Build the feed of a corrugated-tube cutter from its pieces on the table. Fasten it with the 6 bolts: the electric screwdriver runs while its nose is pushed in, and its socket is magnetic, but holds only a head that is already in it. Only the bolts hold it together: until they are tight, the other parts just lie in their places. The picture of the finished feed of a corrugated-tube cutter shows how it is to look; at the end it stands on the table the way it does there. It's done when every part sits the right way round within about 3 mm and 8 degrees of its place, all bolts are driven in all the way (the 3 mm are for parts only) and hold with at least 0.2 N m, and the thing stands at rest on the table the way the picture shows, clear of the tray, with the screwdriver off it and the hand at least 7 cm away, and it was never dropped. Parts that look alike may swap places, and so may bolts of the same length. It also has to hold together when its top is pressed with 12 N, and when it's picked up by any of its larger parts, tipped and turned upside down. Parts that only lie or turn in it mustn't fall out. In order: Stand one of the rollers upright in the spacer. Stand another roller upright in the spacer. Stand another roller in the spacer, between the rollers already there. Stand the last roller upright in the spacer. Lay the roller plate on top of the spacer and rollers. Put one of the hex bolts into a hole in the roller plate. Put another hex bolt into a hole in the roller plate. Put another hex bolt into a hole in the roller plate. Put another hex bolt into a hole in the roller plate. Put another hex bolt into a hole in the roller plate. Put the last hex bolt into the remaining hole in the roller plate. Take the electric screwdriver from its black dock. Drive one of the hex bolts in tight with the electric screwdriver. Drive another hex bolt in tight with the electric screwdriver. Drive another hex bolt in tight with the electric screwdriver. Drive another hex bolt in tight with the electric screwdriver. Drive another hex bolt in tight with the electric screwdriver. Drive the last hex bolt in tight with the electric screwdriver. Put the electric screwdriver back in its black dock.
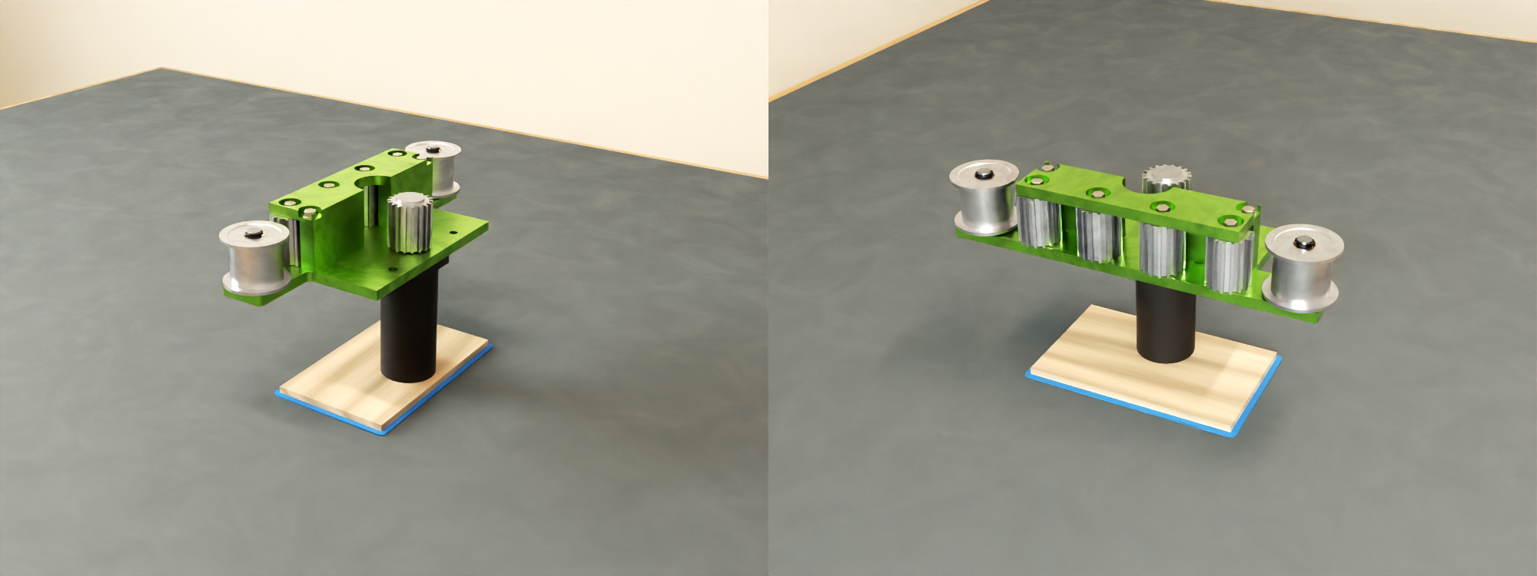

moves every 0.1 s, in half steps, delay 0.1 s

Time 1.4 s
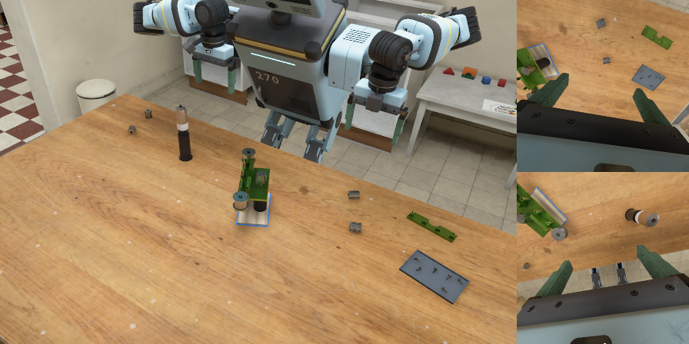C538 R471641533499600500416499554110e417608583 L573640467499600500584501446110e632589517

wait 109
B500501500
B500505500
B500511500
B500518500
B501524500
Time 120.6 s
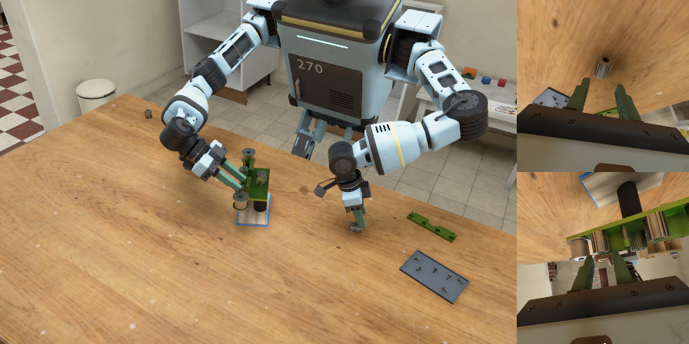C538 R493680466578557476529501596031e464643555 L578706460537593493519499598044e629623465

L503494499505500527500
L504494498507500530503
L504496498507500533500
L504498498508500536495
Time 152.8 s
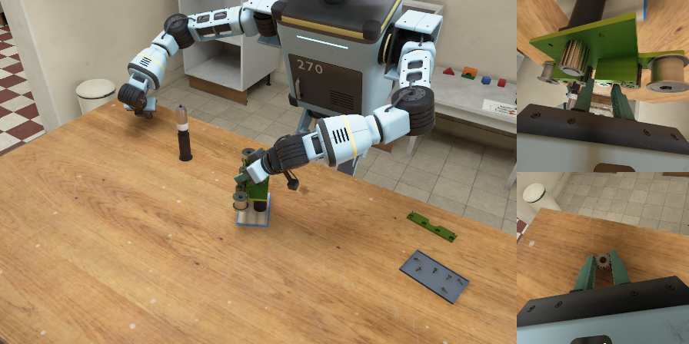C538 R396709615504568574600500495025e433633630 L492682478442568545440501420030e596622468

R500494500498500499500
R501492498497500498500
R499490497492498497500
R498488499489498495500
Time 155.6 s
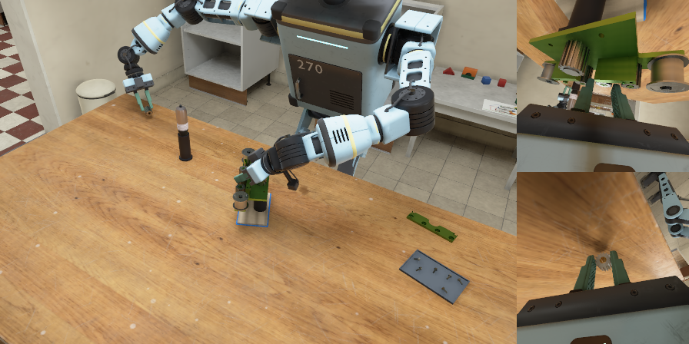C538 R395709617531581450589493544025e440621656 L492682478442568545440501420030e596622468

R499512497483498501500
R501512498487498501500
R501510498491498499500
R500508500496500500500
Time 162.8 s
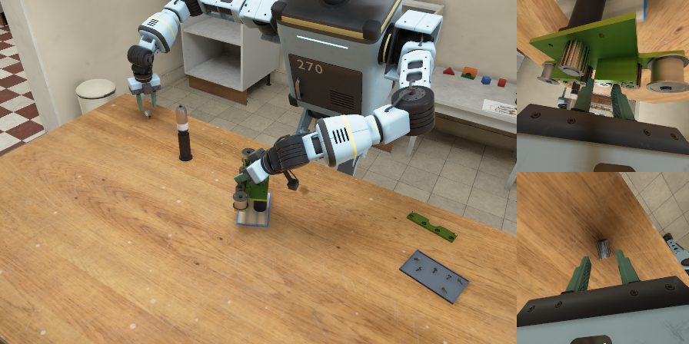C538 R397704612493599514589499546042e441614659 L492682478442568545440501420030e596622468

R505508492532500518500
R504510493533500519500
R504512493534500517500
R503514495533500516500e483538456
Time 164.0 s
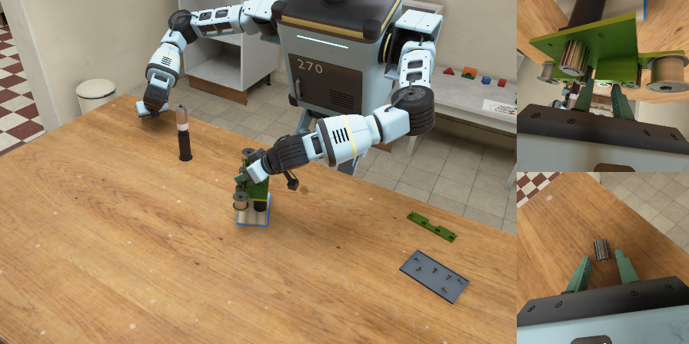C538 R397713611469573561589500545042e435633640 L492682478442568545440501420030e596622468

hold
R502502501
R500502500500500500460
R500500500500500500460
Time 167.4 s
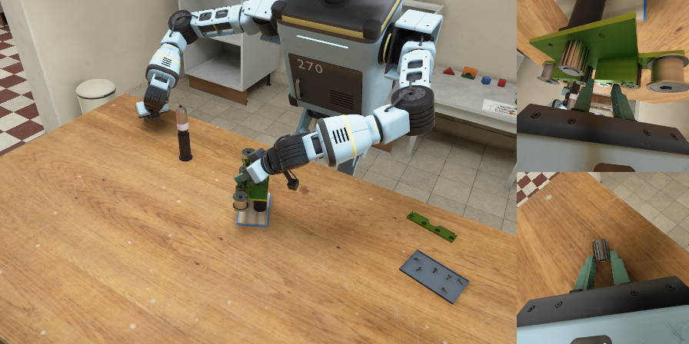C538 R397714611469573561589500545026e435633640 L492682478442568545440501420030e596622468

R501490498501500498500 L503494499500500500504
R502480494500498496500 L507488500
R500472486501498491500 L517482499498500499500
R502462475501496487500 L533478497
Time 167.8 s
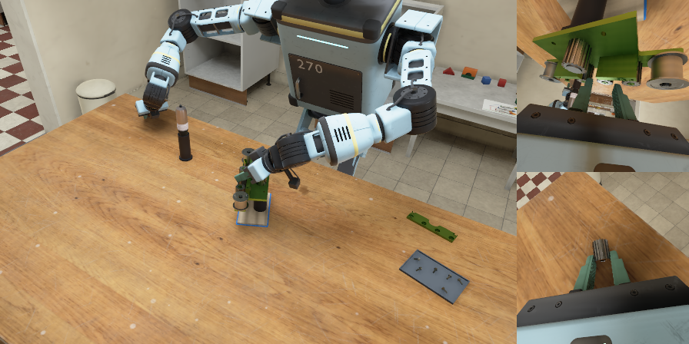C538 R397710610471574561589497546026e435632641 L493680478443569544440501420034e598620467

R505452465502494482500 L547478497497502498504
R510444454502494478500 L563482497496502495500
R513438446503492473500 L575484498494502494505
R517434440501490468500 L588492496494502494500
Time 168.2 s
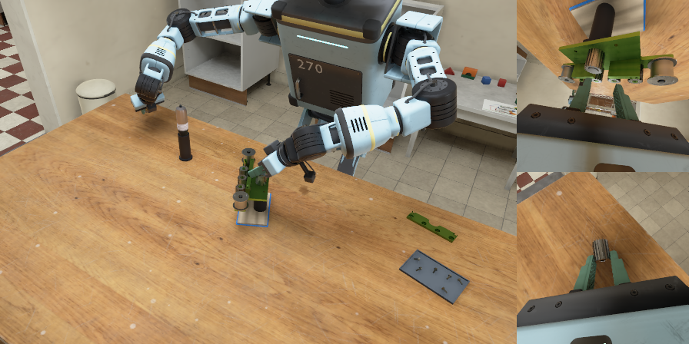C538 R399698601480577561585482550026e434631636 L507676477445572543439500421043e610613465

R521434433501490465500 L595496496494504491506
R524440432500490467500e487486449 L593502495494504491500
R524446439499490471500e485464448 L586504495494502494500
R526448441498490473500e487450449 L587508493495502492504
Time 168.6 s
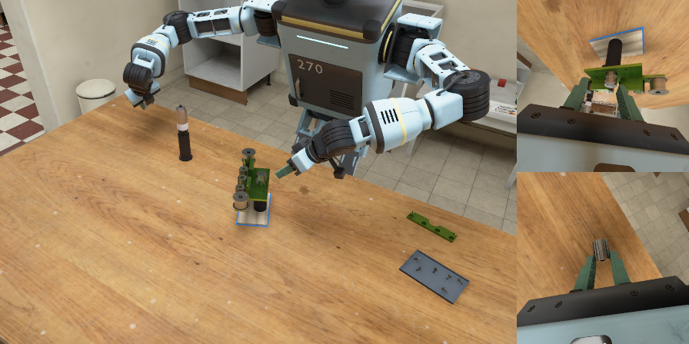C538 R404685587495580560573463557026e431627626 L526676476449576540438499422049e627609465

R532444435496490469500e490444441 L594506491495504492500
R536444428495490466500e493444436 L601512490494504491500
R541446424494488468500e498450432 L601514490493504493500
R544452423493488467500e502458433 L601516493494504491500
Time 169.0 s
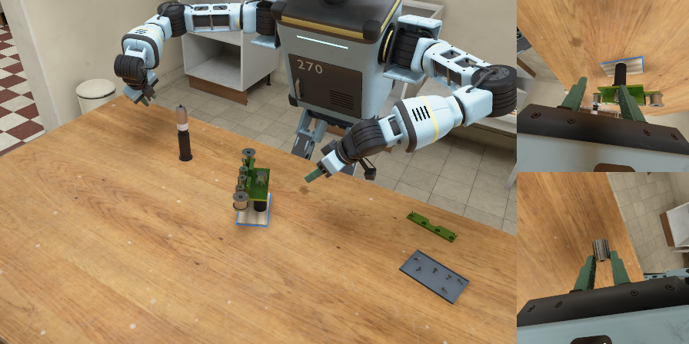C538 R412673571509581557558449564026e429616613 L548678474455581537436499423053e644608468

R548456424491488466500e507462436 L599516494494504491500
R551462426493488467500e509470437 L602524496494502491506
R553458424490488468500e512470439 L599522494493502493500e575510538
R554460425489490469500e514476440 L601528498495504492496
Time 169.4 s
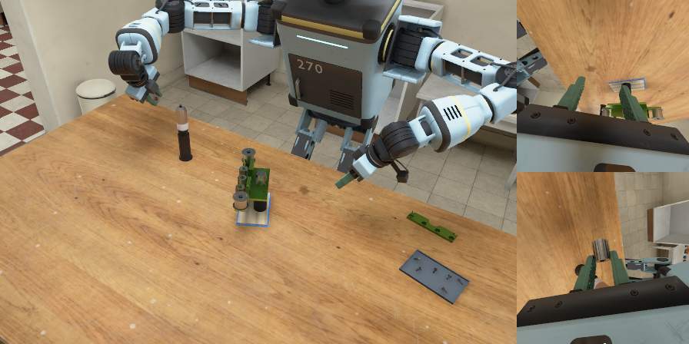C538 R423665555525581554537441572026e431609599 L570683473460585534434499425059e661610476

R555458421486490470500e519474441 L598518495493504493500
R557472425487488468500e520486439 L601526498495504490500
R559468426484488469500 L599520494494504491507e563522554
R560472427484490469500e525490445 L599526494494504491500
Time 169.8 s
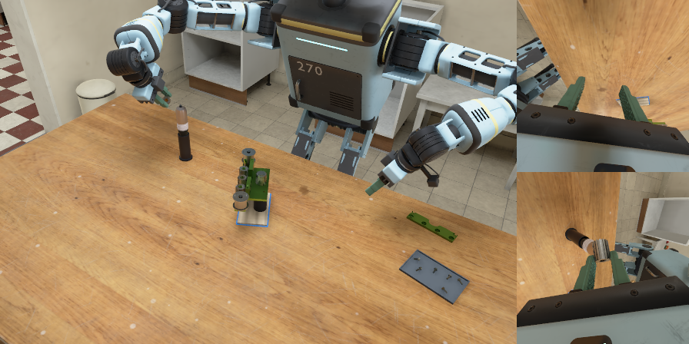C538 R436657538539578548517443580026e436605586 L591688472466589531432500427056e676615487

R563476426481490469500e528488444 L600530492494502491500
R567488428483490470500 L598538491494502491500
R570488426480490471500 L590540493493502493500
R572494427480492471500 L580544496495504492500
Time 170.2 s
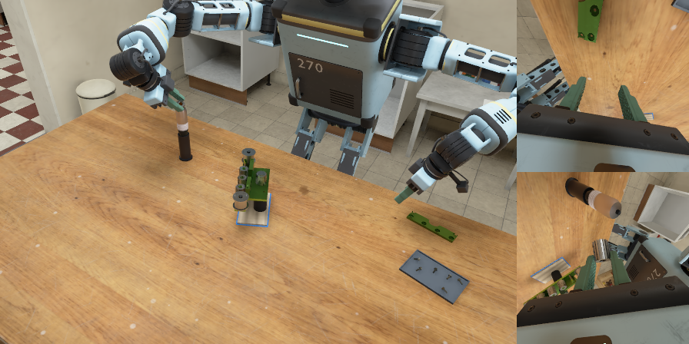C538 R450653522553574542498452588026e442605574 L612695471471592527431500428056e686618499

R575494429478492472500e525514457 L565538494495504492500
R579502434478492472500 L553534495496502495500
R580510441478492474500 L537530497498500496500
R579514446477494473500 L525524497498500496500
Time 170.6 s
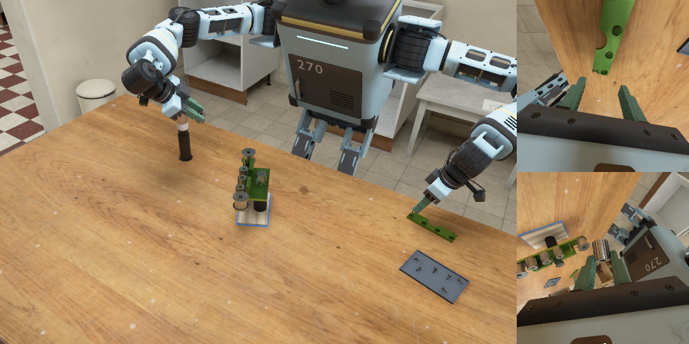C538 R468653508565568534484469594026e447609565 L624703470475593525430500429056e690620504

R578524452476494475500 L514518497
R575534460476494475500 L506510499
R572544472474494477500
R564550481478496479500e501540503 L500502500
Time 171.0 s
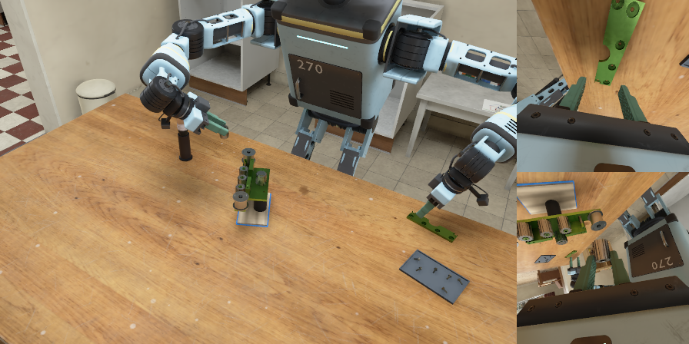C538 R484660499576560526475491596026e450618562 L626705470476594525429501429056e690620504

R550550489480498483500
R536548495484498485500
R526540500488498490500
R519530503493500493500
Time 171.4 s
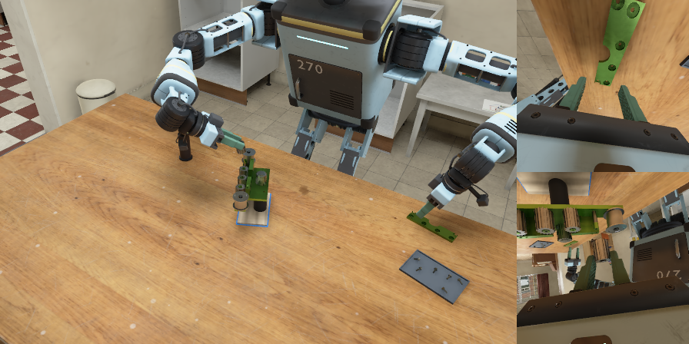C538 R493670498582554520473506596026e450626563 L626706470476594525429501429056e690620504

R511520502497500498500
R502512501
R500506500
R500502500
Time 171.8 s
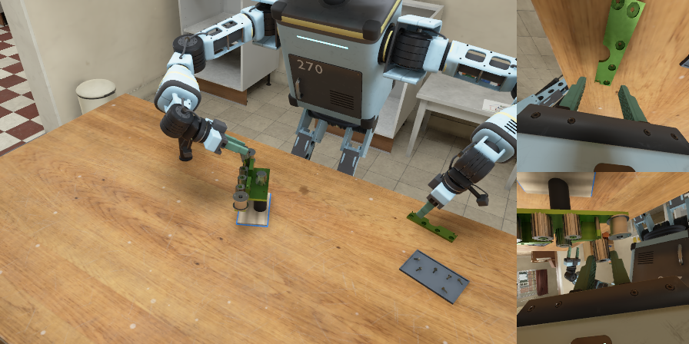C538 R494673498582553519473507596026e450628563 L626706470476594525429501429056e690620504

hold
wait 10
R500502500498500499500
R498506499499500497500
R498510499
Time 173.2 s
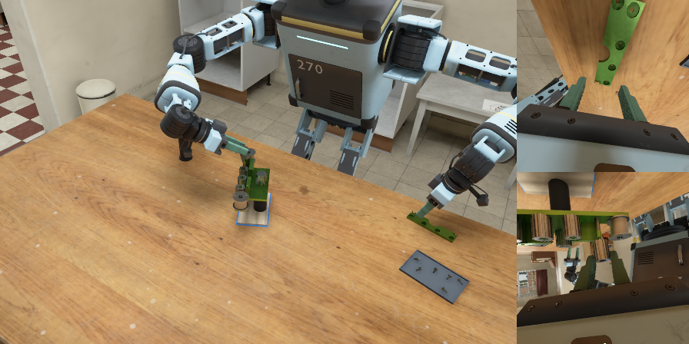C538 R494673498582553519473508596026e450628563 L626706470476594525429501429056e690620504

R499512497
R501510498
R502506501
R502504501
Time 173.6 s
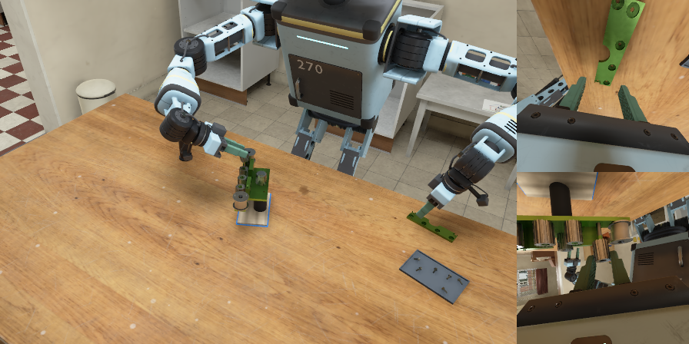C538 R494675498583552519473508596026e451630562 L626706470476594525429501429056e690620504

R502504501
R503504499
R503504499
R503504499
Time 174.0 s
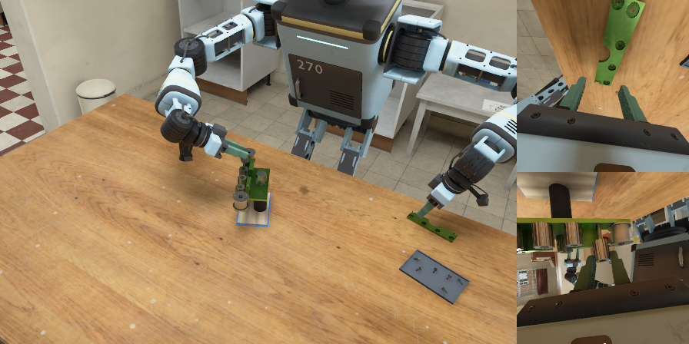C538 R494676498583553519473508596026e451630562 L626706470476594525429501429056e690620504

R503504499499500502500
R504504500500500507500
R504504500501500510500
R502504501502500508500
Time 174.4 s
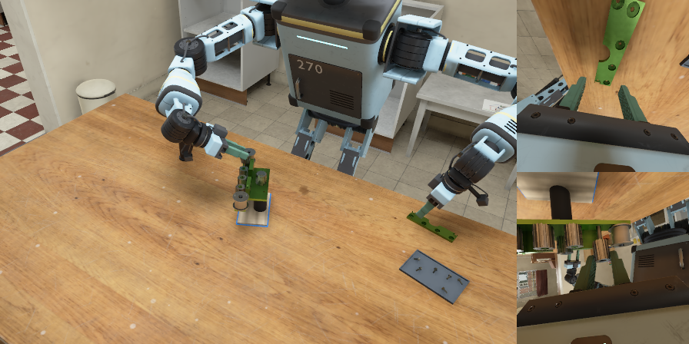C538 R495677498581555519473507596026e450629562 L626706470476594525429501429056e690620504

R499504502
R497504501
R497504498
R499504497501500503500
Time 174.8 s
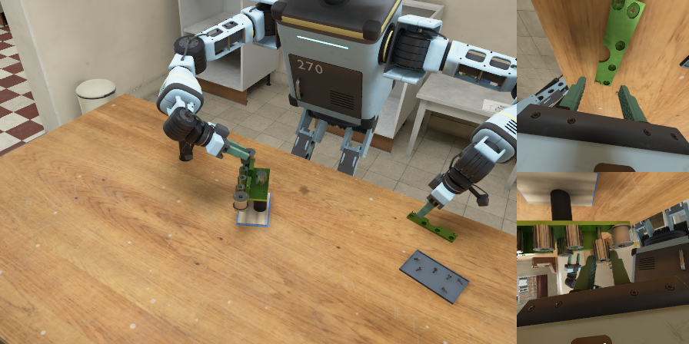C538 R495677498580557520472506596026e451629562 L626706470476594525429501429056e690620504

R499504497500500504500
R502504497499500509500
R504504498500502512500
R504504500500502514500
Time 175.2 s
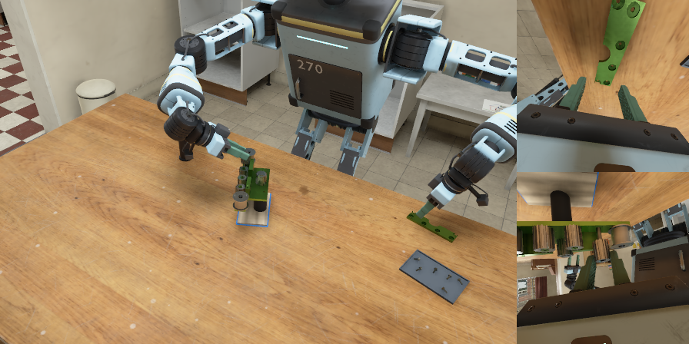C538 R495677498577560520472504596026e451627562 L626706470476594525429501429056e690620504

R503504499501500517500
R503502499500500514500
hold
hold
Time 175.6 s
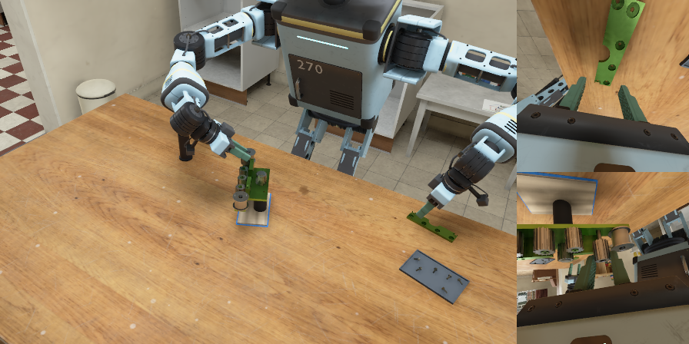C538 R496678498570568520472500596026e450624562 L626706470476594525429501429056e690620504

hold
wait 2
R500504500
R500508500
R500510500
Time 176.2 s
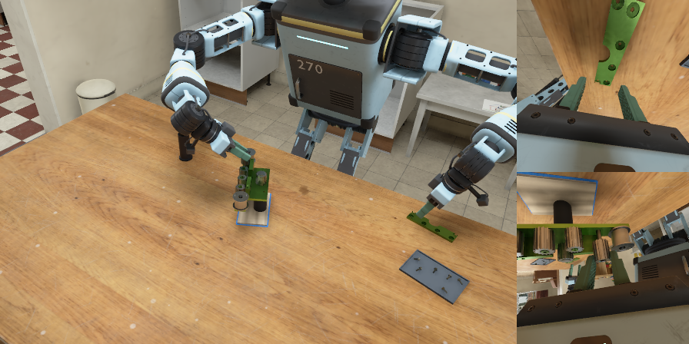C538 R496678498571568520472501596026e450625562 L626706470476594525429501429056e690620504

R500508500
R500508500
R500508500
R498510499
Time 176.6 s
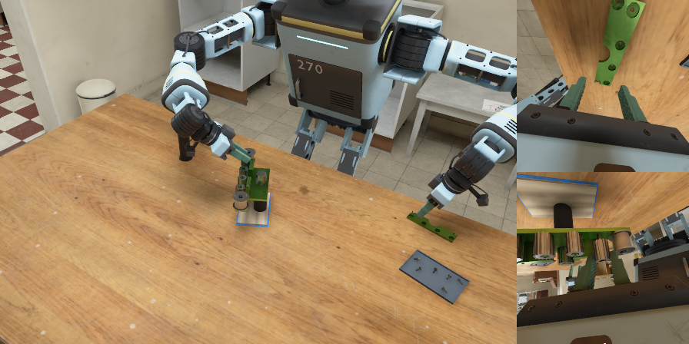C538 R496680498571568520472501596026e451626562 L626706470476594525429501429056e690620504

R498508499500500500515
R500504500500500500505
R500502500
hold
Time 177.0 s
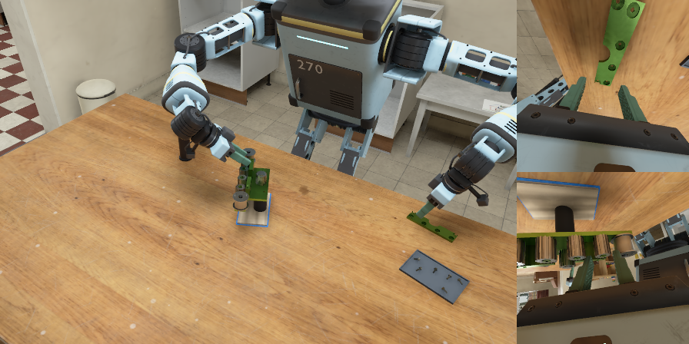C538 R496682497571568520472501596030e451626561 L626706470476594525429501429056e690620504

hold
hold
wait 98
L498504499
L498510499
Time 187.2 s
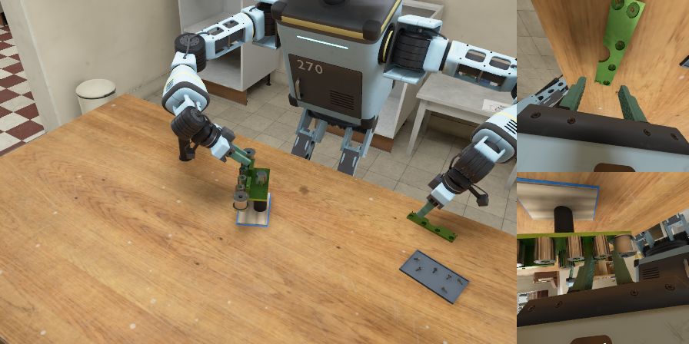C538 R496682498571568520472501596030e451626561 L626706470476594525429501429056e690620504

L498516499
L498520499
L498524499
L497526501
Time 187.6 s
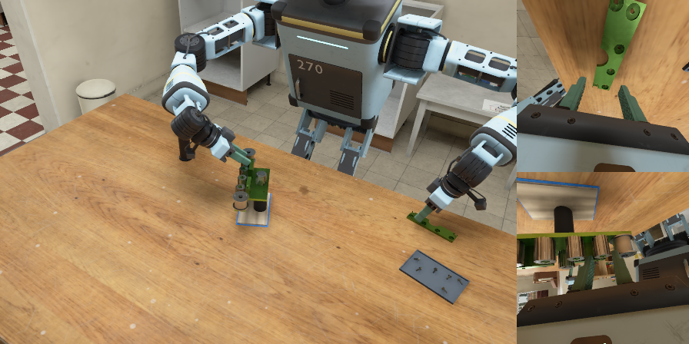C538 R496682498571568520472501596030e451626561 L625710469476594525429501429056e688620501

L497522501
L498516499499500502500
L500510500
L500506500
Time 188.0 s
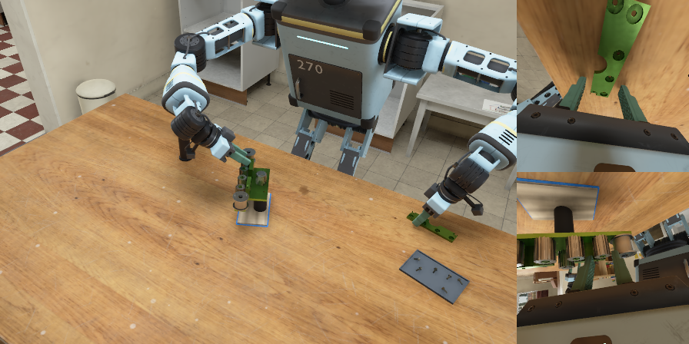C538 R496682498571568520472500596030e451626561 L625714469475594525429500429056e686620499

hold
hold
L500500500500500500460
L500500500500500500460
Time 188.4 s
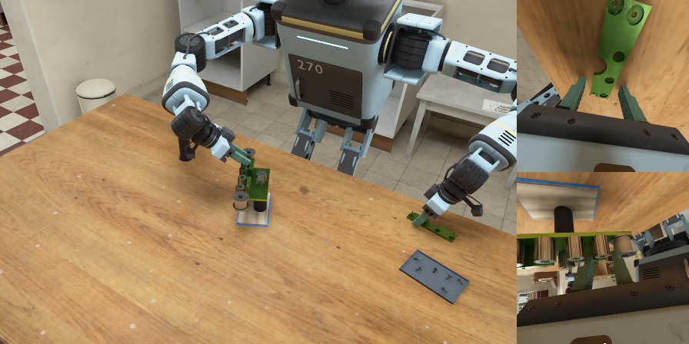C538 R496682498571568520472501596030e451626561 L625714469475594524429500429054e686620499

L500500500500500500460
L500500500500500500461
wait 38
R500498500 L499498502
R499494502 L499494502
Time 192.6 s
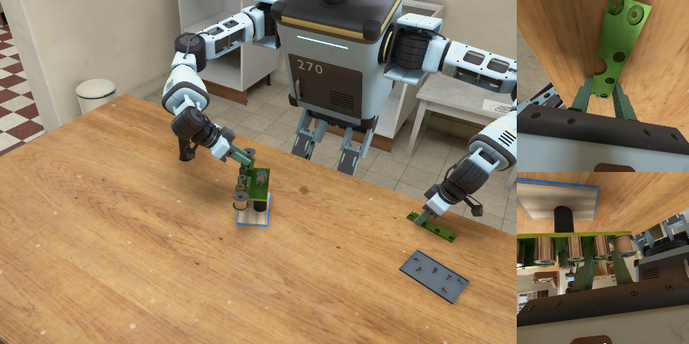C538 R496682498571568520472501596030e451626561 L625714469475594524429500429035e686620499

R498486503499498502506 L496486500500502500500
R493476507497498505500 L487478501498504499500
R485466512496498510503 L476470504498506499500
R474460522494498513500 L462462507500508500500
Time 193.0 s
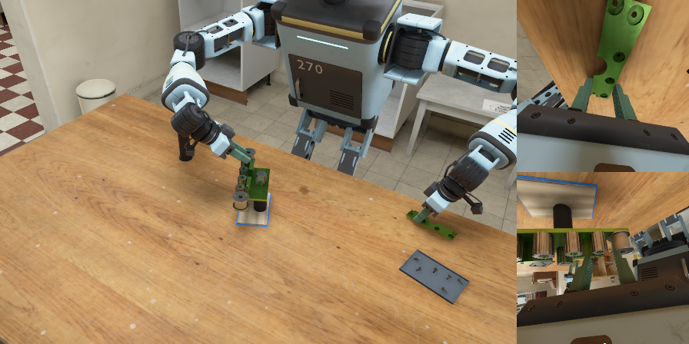C538 R495678499569570520471501596039e448623564 L623711470476594524428500431035e687619499

R464456531492498516508 L450456508500510500500
R452450543492496521500 L437452510498514499500
R444448552489494524508 L426452512498516499500
R437450559489494529500e463440569 L415456515498518499500
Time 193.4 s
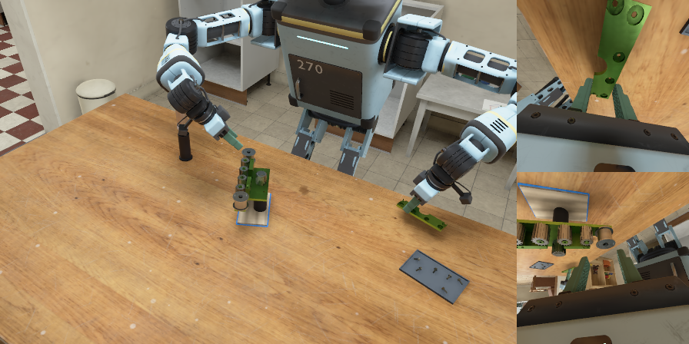C538 R486668506557580517469503595054e440612575 L611701471479594526422500437035e682618493

R432456563488494530504 L409460516498520499500
R426460569488492530500 L407460519498520499500
R421464573490492531500 L406462521500518500500
R420472575490492531500e480468587 L407468519500518500500
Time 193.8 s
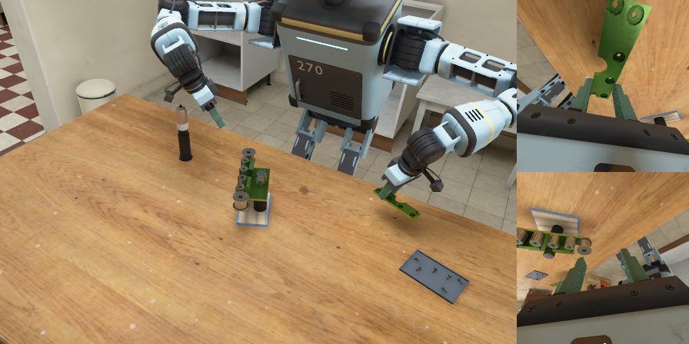C538 R470658521537592511463504593059e434603593 L592692475484595527414500449035e668614480

R422480574491492530500 L406468514500518500500
R424490572491492530500 L405466511500518500500
R428500566492494528500 L406468514500518500500
R439508556494494525500e497502569 L405470516500520500500
